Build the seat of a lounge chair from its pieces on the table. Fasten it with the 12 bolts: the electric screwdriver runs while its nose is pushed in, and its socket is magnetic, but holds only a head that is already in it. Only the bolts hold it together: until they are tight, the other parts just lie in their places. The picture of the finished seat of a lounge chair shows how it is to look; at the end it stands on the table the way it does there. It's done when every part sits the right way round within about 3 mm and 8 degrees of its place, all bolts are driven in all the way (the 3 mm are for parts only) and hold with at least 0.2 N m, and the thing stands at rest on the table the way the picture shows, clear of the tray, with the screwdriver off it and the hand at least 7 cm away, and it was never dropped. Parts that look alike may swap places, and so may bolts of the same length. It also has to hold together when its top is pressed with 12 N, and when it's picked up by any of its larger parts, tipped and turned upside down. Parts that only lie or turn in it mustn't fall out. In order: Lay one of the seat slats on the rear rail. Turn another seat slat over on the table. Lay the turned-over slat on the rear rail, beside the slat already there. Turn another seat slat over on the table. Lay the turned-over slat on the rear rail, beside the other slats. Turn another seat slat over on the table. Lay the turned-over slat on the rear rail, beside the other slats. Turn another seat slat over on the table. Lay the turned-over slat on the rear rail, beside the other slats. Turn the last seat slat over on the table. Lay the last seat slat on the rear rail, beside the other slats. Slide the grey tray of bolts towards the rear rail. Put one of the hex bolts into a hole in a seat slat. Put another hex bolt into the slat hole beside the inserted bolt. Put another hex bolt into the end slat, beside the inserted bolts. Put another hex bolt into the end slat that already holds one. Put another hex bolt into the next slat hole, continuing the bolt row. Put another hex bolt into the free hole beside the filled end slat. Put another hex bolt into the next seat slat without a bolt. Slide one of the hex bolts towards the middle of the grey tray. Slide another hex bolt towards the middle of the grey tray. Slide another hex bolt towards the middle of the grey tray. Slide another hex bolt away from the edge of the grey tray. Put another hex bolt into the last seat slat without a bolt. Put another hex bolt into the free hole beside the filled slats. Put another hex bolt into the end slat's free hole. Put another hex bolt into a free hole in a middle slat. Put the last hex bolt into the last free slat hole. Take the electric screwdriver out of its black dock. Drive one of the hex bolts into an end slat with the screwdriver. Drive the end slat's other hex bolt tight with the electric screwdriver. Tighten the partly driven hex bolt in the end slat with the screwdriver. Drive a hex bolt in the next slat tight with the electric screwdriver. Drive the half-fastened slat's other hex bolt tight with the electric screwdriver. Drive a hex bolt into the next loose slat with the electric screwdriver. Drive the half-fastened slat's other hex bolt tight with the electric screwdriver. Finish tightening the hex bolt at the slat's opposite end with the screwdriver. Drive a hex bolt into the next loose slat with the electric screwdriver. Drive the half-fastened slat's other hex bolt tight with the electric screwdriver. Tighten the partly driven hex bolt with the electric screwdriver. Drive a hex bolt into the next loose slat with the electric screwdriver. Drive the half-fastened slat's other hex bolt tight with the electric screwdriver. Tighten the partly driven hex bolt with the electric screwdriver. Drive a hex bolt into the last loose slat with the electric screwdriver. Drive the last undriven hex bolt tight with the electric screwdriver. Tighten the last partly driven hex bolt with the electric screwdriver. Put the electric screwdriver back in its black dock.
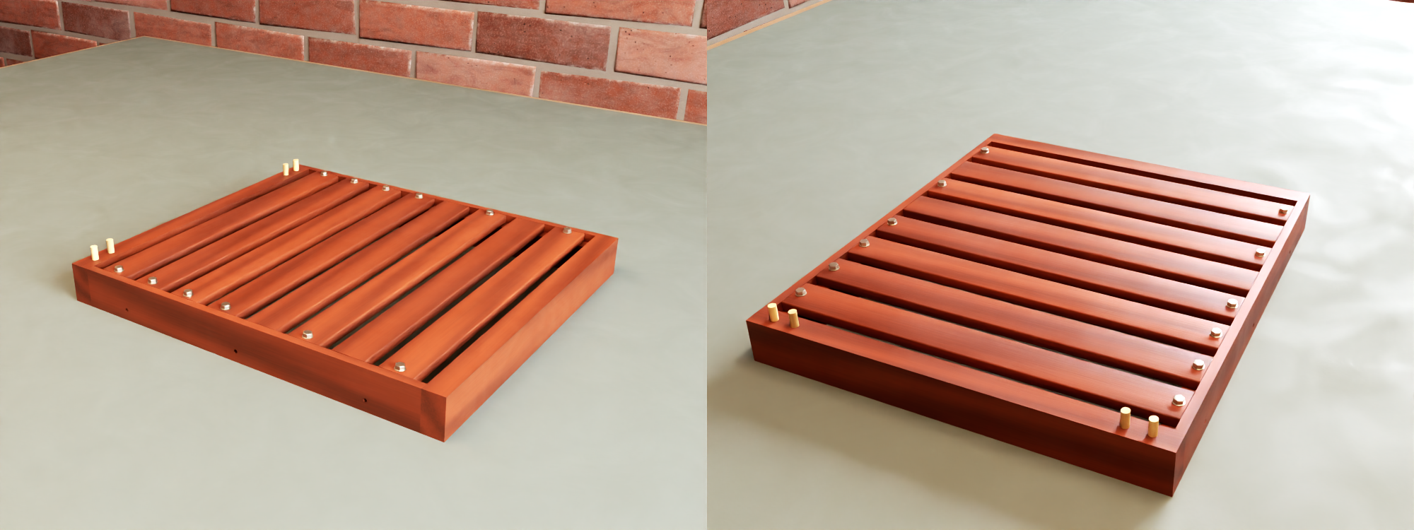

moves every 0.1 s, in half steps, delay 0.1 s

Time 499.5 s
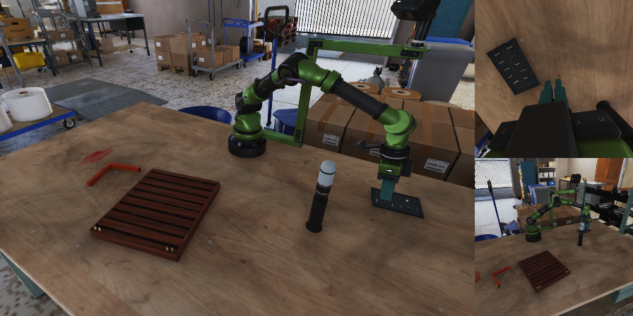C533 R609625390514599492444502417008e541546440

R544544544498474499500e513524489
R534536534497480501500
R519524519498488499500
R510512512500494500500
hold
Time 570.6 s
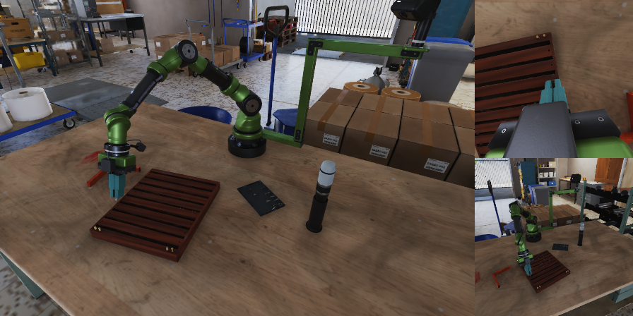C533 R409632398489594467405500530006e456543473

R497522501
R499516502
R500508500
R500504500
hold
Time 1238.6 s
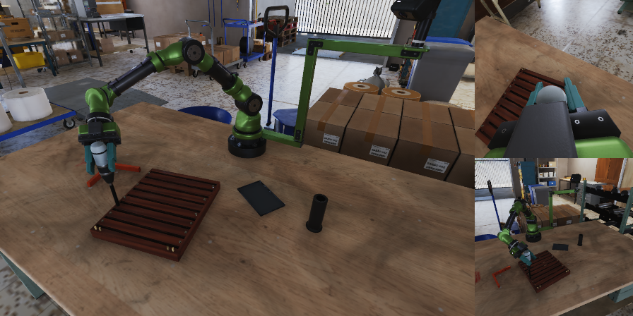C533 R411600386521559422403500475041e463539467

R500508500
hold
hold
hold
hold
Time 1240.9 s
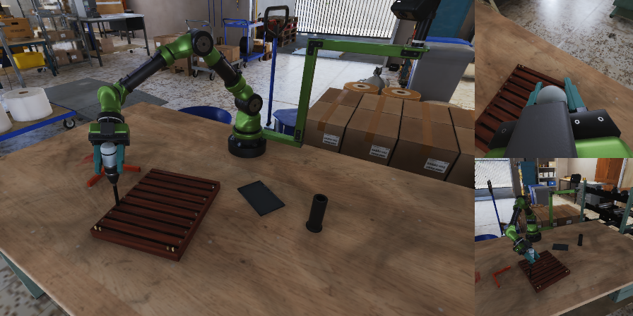C533 R417600385510564424404485475041e471532468

R535510494506498526500
R530508495505498521500
R518498496503500511500
R511488497
R517482493499500497500
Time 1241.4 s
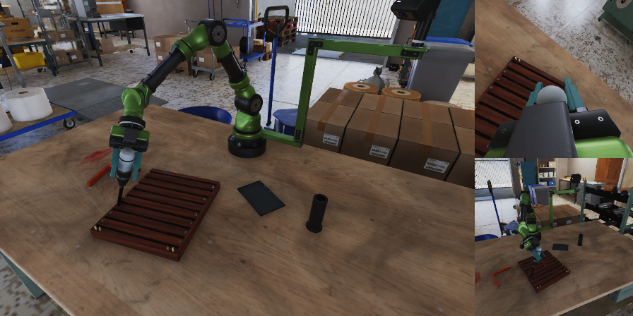C533 R426603383496568427410466474041e481526469

R534482487499500493500
R556484480498500487500
R571484477495500484500
R580486473494500481500
R581488471495498479500
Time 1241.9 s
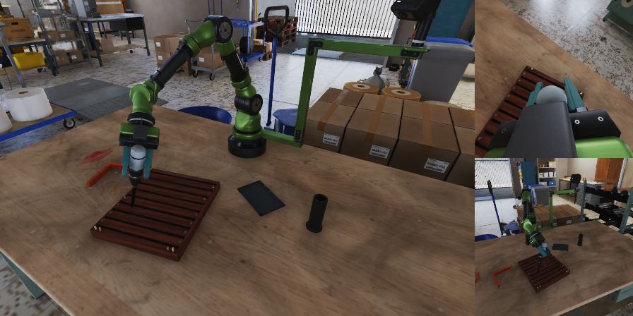C533 R438599379501566425407474475041e485523470

R581490471496498478500
R581488471496500478500
R579488474497500480500
R577488475496500482500
R559488479497500485500
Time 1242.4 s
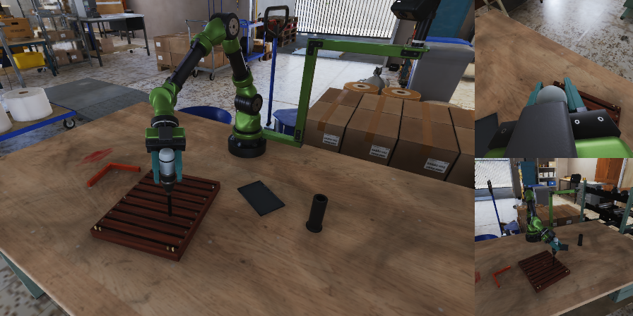C533 R461596371515561423403492475041e491521471

R539492487498500490500e514498496
R519496494498500495500
R505498498
hold
hold
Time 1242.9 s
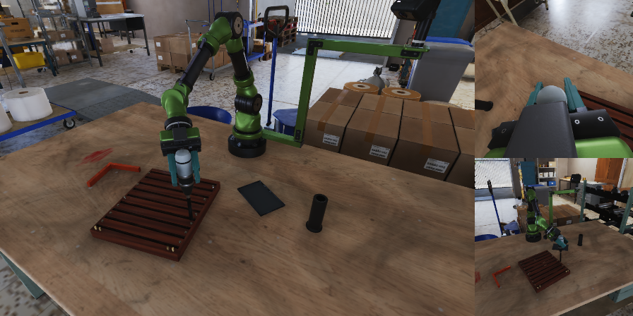C533 R470594368520558421403500476041e493521470

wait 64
R499500502
R498504504
R496510503
R497512501
R500512500
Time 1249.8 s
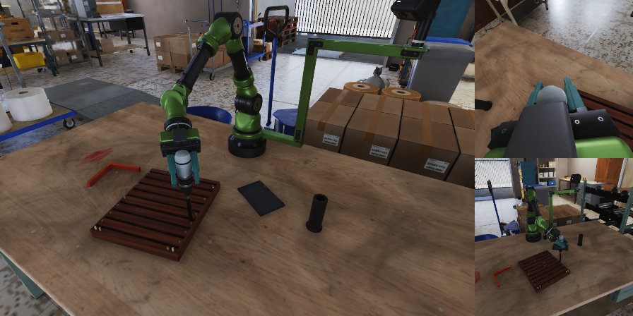C533 R470595368520558421403500476041e493521470

R502506501
R502502501
R502500501
R502502501
hold
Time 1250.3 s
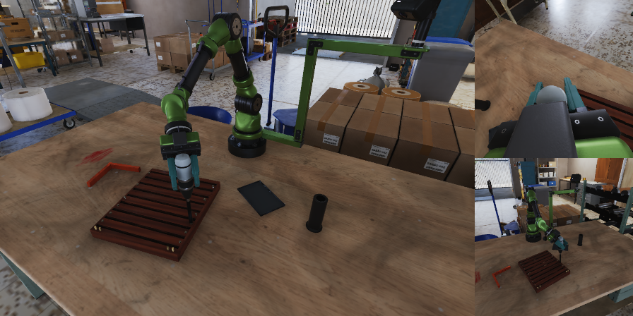C533 R470597368520558421403500476041e492522469

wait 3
R499500502
hold
R502500501
R500500500
hold
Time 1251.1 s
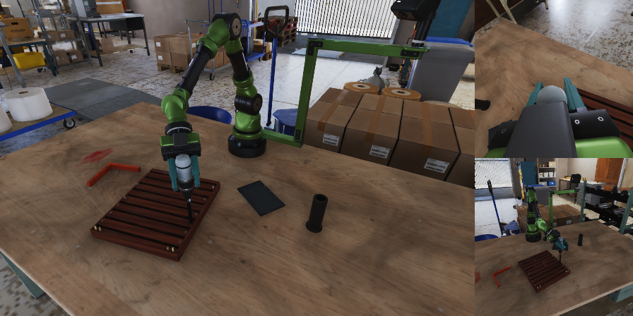C533 R470598368520558421403500476041e492522469

R499500502
hold
hold
hold
R500500500
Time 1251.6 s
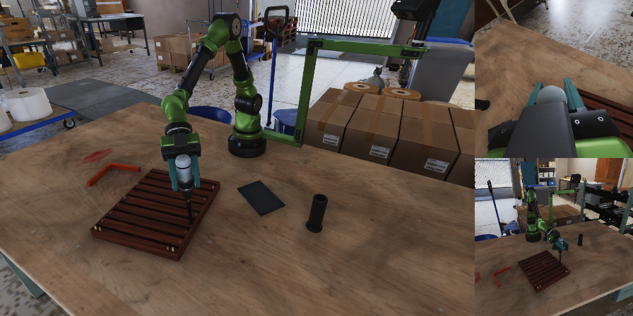C533 R470598368520558421403500476041e492522469

hold
hold
hold
hold
hold
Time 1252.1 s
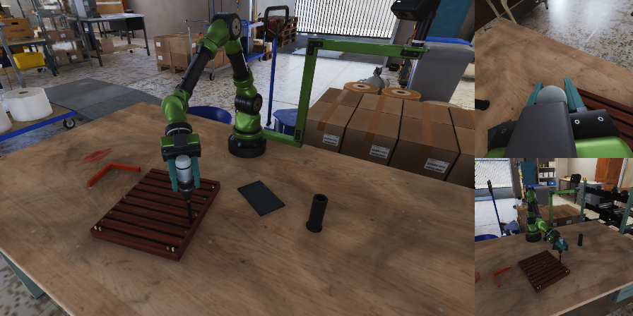C533 R470598368520558421403500476041e492522469

hold
hold
hold
hold
hold
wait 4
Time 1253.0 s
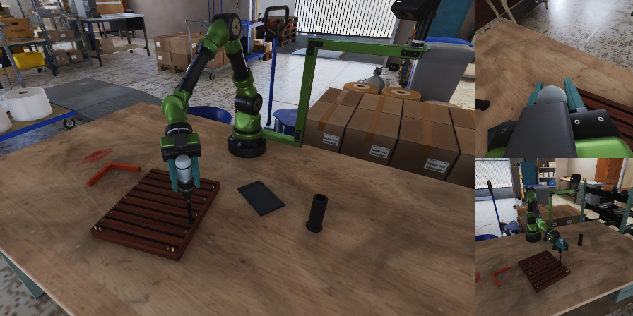C533 R470598368520558421403500476041e492522469

R502502501
R502508501
R500514500
R500518500
R500518500
hold
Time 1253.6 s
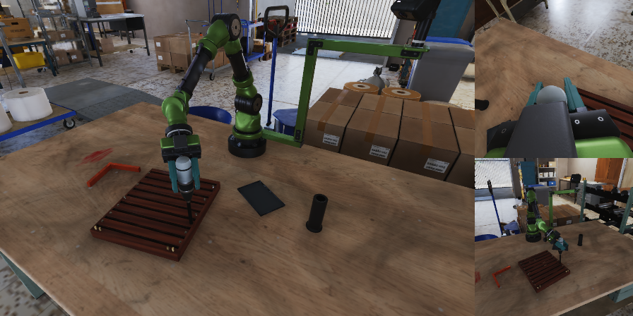C533 R470600368520558421403500476041e491522468

R502514501
hold
hold
hold
hold
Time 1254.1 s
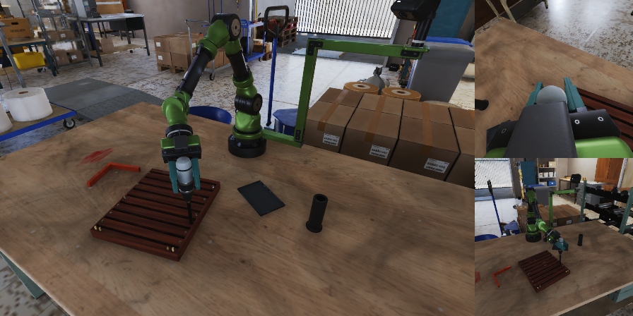C533 R470600368520558421403500476041e491522468

hold
R500514500
hold
hold
hold
